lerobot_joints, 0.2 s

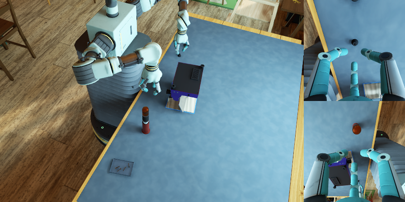R joints 143 56 -125 115 -95 108 46, 394 -307 1075, 1 1 -100, -86 51 0, 37, tips 0 -27 147, 23 13 147, -23 13 147. L joints 104 64 -121 133 -124 86 72, 346 300 830, -1 0 -100, 87 49 -1, 39, tips 0 28 146, 24 -14 147, -24 -14 147. Torso joints 305. Base. Camera 713 -1063 2034, -24 57 -79, 92 40 1
{"right_j1.pos": 143.0, "right_j2.pos": 55.7, "right_j3.pos": -124.7, "right_j4.pos": 114.7, "right_j5.pos": -95.2, "right_j6.pos": 108.2, "right_j7.pos": 46.3, "right_grip.pos": 26, "right_thumb_x.pos": 0.0, "right_thumb_y.pos": -26.9, "right_thumb_z.pos": 146.8, "right_index_x.pos": 22.9, "right_index_y.pos": 13.0, "right_index_z.pos": 146.6, "right_middle_x.pos": -23.2, "right_middle_y.pos": 13.2, "right_middle_z.pos": 146.7, "left_j1.pos": 103.7, "left_j2.pos": 64.2, "left_j3.pos": -121.4, "left_j4.pos": 133.0, "left_j5.pos": -123.6, "left_j6.pos": 85.7, "left_j7.pos": 72.4, "left_grip.pos": 28, "left_thumb_x.pos": 0.0, "left_thumb_y.pos": 27.6, "left_thumb_z.pos": 146.3, "left_index_x.pos": 24.0, "left_index_y.pos": -13.7, "left_index_z.pos": 146.8, "left_middle_x.pos": -23.7, "left_middle_y.pos": -14.2, "left_middle_z.pos": 146.8, "t1.pos": 304.8, "forward.pos": 0.0, "left.pos": 0.0, "turn_left.pos": 0.0}

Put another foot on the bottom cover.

{"right_j1.pos": 143.0, "right_j2.pos": 55.6, "right_j3.pos": -124.7, "right_j4.pos": 114.7, "right_j5.pos": -95.2, "right_j6.pos": 108.3, "right_j7.pos": 46.3, "right_grip.pos": 26, "right_thumb_x.pos": 0.0, "right_thumb_y.pos": -26.7, "right_thumb_z.pos": 146.6, "right_index_x.pos": 22.7, "right_index_y.pos": 13.6, "right_index_z.pos": 146.0, "right_middle_x.pos": -22.8, "right_middle_y.pos": 13.1, "right_middle_z.pos": 146.2, "left_j1.pos": 102.8, "left_j2.pos": 64.4, "left_j3.pos": -121.5, "left_j4.pos": 133.1, "left_j5.pos": -124.4, "left_j6.pos": 84.9, "left_j7.pos": 72.9, "left_grip.pos": 28, "left_thumb_x.pos": 0.0, "left_thumb_y.pos": 27.1, "left_thumb_z.pos": 146.3, "left_index_x.pos": 24.1, "left_index_y.pos": -13.6, "left_index_z.pos": 146.7, "left_middle_x.pos": -23.7, "left_middle_y.pos": -14.4, "left_middle_z.pos": 146.7, "t1.pos": 304.8, "forward.pos": -0.1, "left.pos": -0.1, "turn_left.pos": 0.0}
